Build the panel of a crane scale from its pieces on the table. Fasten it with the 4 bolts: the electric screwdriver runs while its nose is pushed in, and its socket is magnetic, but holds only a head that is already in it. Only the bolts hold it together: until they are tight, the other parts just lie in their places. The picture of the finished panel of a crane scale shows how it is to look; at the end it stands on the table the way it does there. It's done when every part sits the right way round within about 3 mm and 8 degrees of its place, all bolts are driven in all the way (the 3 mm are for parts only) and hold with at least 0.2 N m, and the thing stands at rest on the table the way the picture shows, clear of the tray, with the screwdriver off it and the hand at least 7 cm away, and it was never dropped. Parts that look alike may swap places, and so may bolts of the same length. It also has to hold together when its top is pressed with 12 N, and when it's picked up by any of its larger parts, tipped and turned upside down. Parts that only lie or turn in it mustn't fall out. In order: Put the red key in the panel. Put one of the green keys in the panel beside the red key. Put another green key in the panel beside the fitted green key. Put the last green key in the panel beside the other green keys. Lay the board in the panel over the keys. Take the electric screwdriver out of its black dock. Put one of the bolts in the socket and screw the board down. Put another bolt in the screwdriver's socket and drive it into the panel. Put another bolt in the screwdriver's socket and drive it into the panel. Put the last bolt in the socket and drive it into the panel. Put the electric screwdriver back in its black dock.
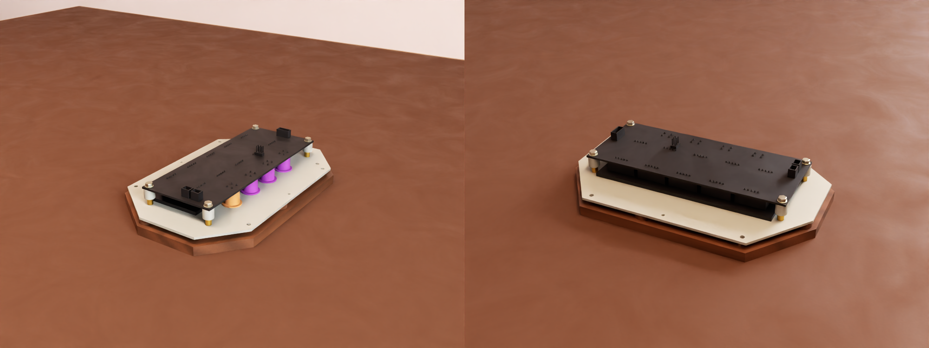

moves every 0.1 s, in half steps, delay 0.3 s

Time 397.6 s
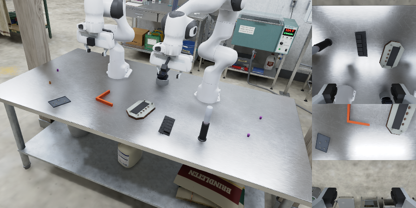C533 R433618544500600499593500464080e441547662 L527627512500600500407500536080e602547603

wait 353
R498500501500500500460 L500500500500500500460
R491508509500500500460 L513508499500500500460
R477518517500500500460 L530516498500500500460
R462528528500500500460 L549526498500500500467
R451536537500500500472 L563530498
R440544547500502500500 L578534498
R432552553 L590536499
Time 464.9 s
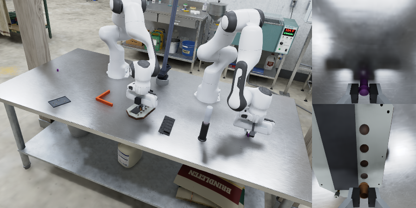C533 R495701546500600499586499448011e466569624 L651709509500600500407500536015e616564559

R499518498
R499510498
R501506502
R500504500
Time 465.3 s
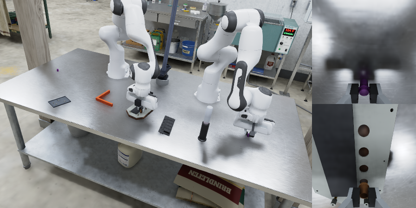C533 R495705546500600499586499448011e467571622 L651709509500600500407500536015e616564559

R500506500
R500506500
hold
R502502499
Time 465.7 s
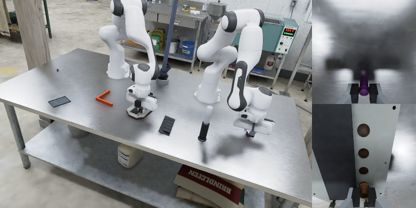C533 R495706546500600499586499448011e467572621 L651709509500600500407500536015e616564559

R500504500
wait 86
R500502500500500500514
R500502500500500500511 L500496500
L498492501
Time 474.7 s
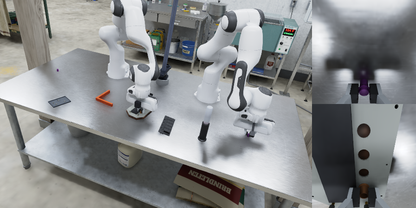C533 R495707546500600499586499448011e467573620 L651709509500600500407500536015e616564559

L500482500
L500474500
L499458498
L498446501
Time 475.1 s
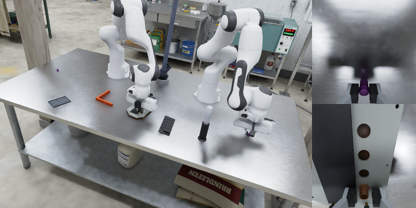C533 R495707546500600499586499448022e467573620 L651708510500600500407500536015e616564560

R500496500 L486428504501498506500
R500490500 L470420511501498513500
R502480499 L443426524501496522500
R500474500500500500508 L418444537503492531500
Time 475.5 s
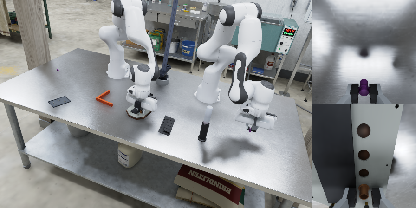C533 R495707546500600499586499448022e467573620 L650696510499600500407499535015e614556571

R500460500 L400460541505492540500
R497448499500500496500 L395472539504492544500
R503442497501500482500 L392480538504492544500
R503450497500500467500 L390484539504492544500
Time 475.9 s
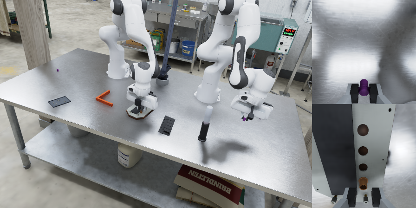C533 R495701546500600499586499448023e466569623 L635684516479598500407480531015e615549591

R510456493500500452500 L389484537505492546500
R513458490500500445500 L392482533507492545500
R518458485500500441500 L391482527507492545500
R522458481500500436500 L391482521507492545500
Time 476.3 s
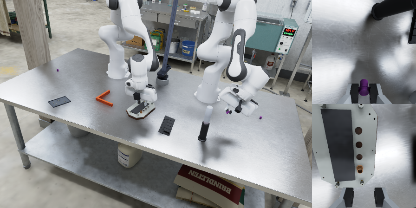C533 R496691545517599498584485449030e460565626 L615680524453588501415454525015e615548598

R525462478501500434500 L388482515507492545500
R529462476501500434500e449518475 L388482513509494544500
R529464476501500434500 L387482512509494544500
R528466474501500438500 L389482506509494544500
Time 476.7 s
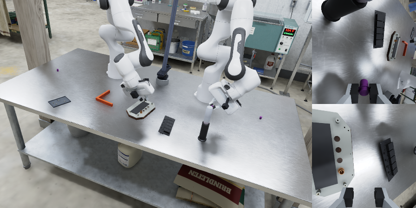C533 R500683542556583497571451449030e447563625 L592677529428569502432428517015e615547600

R524470476501500443500 L390482504509494544500
R523472479500500445500 L388484500509496544500
R519476478499500450500 L393484496508496542500
R518478481501500453500 L396486494510496542500
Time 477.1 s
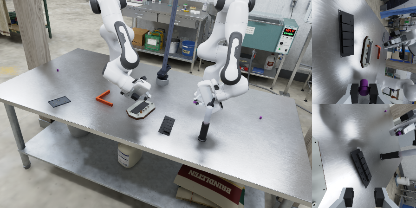C533 R507675537588547498539423450030e435569618 L565673531408540503461408508015e609549591

R518480481500500456500 L401486490509496535500
R520480480499500459500 L404488491507498530500
R517480479499500470500 L417490491505498520500
R514484483501500482500 L431494494503498512500
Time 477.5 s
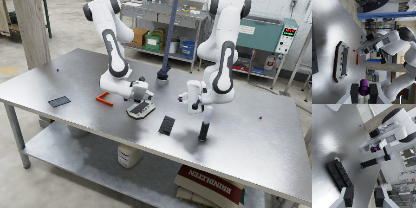C533 R510671534598519498516415450030e429576613 L545670530401515503485401502015e602552581

R510490489 L451496494501498506500
L465498496
L483500497
L493500499
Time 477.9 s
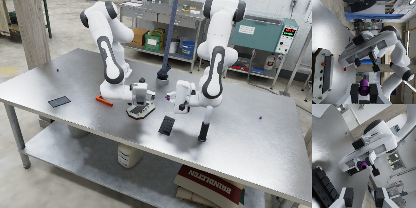C533 R514667530600501498500413451030e425583608 L529668529400501503499400499015e594556574

hold
hold
hold
hold
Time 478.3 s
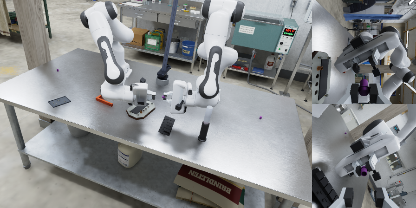C533 R514667530600501498500413450030e425584607 L525667528400501502499400499015e592557574

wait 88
R511500500
R529498500500502500500
R543498503
R544500500
R535502500
R523500498
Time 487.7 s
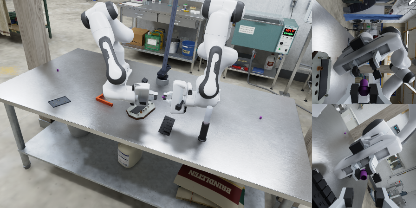C533 R518667530600501497499413450030e426584607 L525667528400501502499400499015e592557574

R513500499
hold
hold
R500498500500500500470
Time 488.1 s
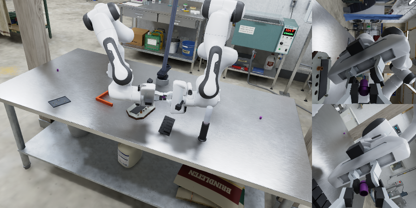C533 R525667529600501497499413450030e429586606 L525667528400501502499400499015e592557574

hold
R500500500
hold
hold
hold
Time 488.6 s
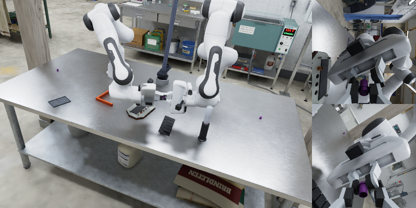C533 R525667529600501497499413450030e429586605 L525667528400501502499400499015e592557574

hold
hold
hold
hold
hold
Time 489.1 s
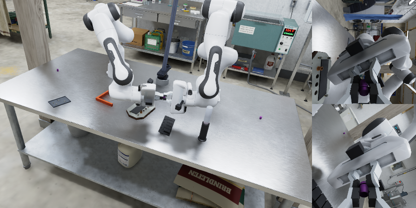C533 R525667529600501497499413450012e429586605 L525667528400501502499400499015e592557574

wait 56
L500500500500500500515
hold
hold
hold
hold
hold
hold
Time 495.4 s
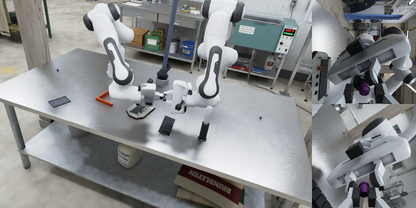C533 R525667529600501497499413450011e429586605 L525667528400501502499400499030e592557574

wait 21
R498500501 L503500501
R491500500 L509500500
R482500499 L517500499
R474500501 L526498499
R470506507500500504500 L539500500500500500504
R471520519501500517500 L556506503501500497500
R477532526501500530500 L574512508499500494500
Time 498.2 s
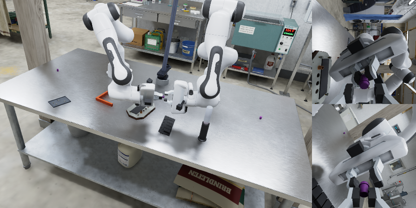C533 R523667529600501497499413450011e428585606 L527667528400501502499400499030e593556574

R479536527502498543500 L590516510500502489500
R480536524501498552500 L601518509501502482500
R479534527500500559500 L608522506500500476500
R477536528500500564500 L610524501499500470500
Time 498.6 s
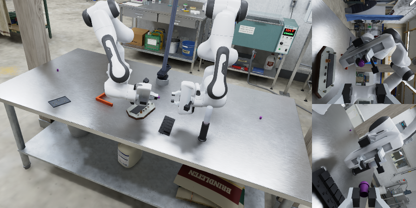C533 R517671533599512497509414450011e428581609 L539668529400503502497400499034e597555574

R477536526501500565500 L611524494500502465500
R477536526500500564500 L611520487499502463500
R477534526500500564500 L612520485499502463500
R478534523501500561500 L612518485500502465500
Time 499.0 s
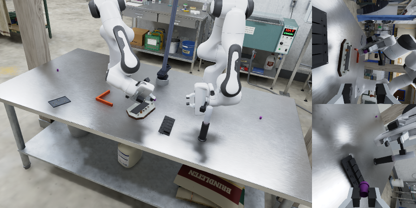C533 R511680539584555498546427449011e440569618 L564673530403523501477403499034e608552581

R479532522499500557500 L612516485500502465500
R479530522498500554500 L612516485499500463500
R482526519498500549500 L613520488499500463500
R484524518498500545500 L614522495499500463500
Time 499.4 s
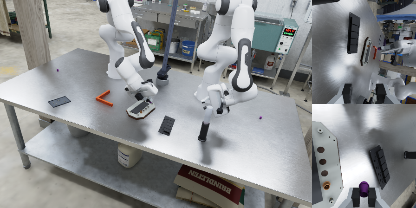C533 R506687544553585499572454448011e451565624 L588677528411546502454411500034e613550586

R484526518501500541500 L615522503499502463500
R484526518499500538500 L615522512499502463500
R482530519500500533500 L613522517501500464500
R484532518500498524500 L609520523501500464500
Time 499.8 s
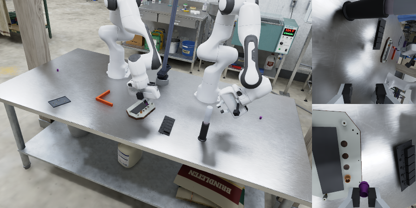C533 R502691548525597499583478448011e458564626 L609681526424565501435424500034e616550588

R488530512499498513500 L604520532499500463500
R494522505500500504500 L603518539499500463500
R499512503 L606516540501500462500
L608514539501500462500
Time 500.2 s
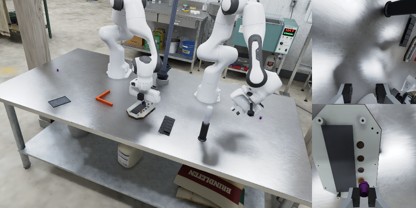C533 R499697551502600499586498448011e466566628 L633685530443582501418443500034e619549590

L607516542499500463500
L607516544499502463500
L606516545499500463500
L601516544500500467500
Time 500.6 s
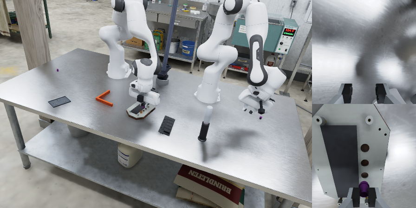C533 R498700552500600499586499448011e467567627 L655688538465594501406465500034e622549594

L597520546501500473500e508516446
L592522544501500478500
L579522539500500485500
L561520529
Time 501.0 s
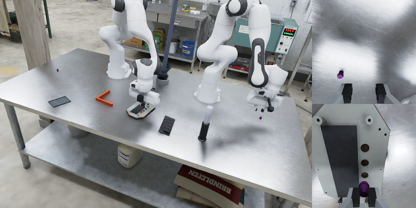C533 R498700552500600499586499448011e467567627 L679691549491600500400491501034e625551587

L539524518
L519522509
L506514504
hold
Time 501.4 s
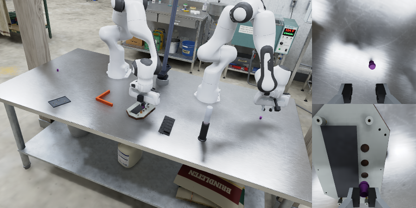C533 R498700552500600499586499448011e467567627 L693695556499600500400499501034e628555580

hold
L502498499
hold
L500500500
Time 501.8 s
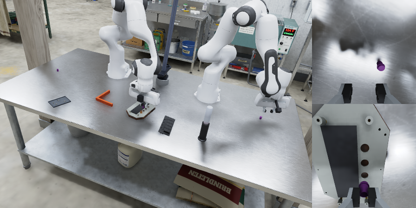C533 R498700552500600499586499448011e467567627 L696698557500600500400500501034e630557576

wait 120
R502502499 L497502499
R501510497 L486510498
R501516497 L474520496
R499518498 L465530496
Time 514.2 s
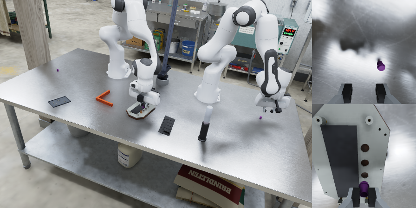C533 R498700552500600499586499448011e467567627 L696698557500600500400500501034e630557576

R500514500 L465534496
R500510500 L472534497
R500506500 L485528496
R500506500 L493522499
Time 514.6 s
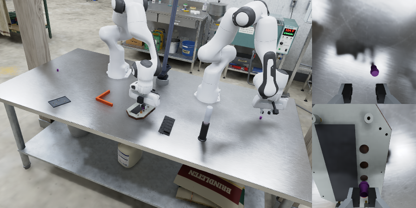C533 R498703552500600499586499448011e468569625 L691702556500600500400500501034e631558574

R500508500 L498514501500500500466
R502508499
R502506499
R500504500 L502500499
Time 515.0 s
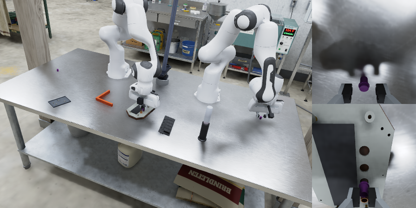C533 R498705552500600499586499448011e468570624 L687708556500600500400500501034e634561569

R500506500
hold
R500504500
hold
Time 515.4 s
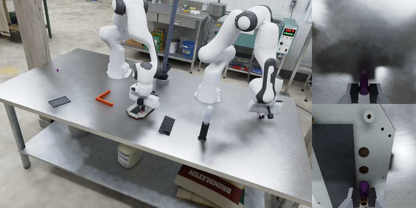C533 R499706552500600499586499448011e469570624 L687709556500600500400500501015e634562569

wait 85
R500502500500500500515 L500498500
R500502500500500500511 L500494500
L500488500
L500480500
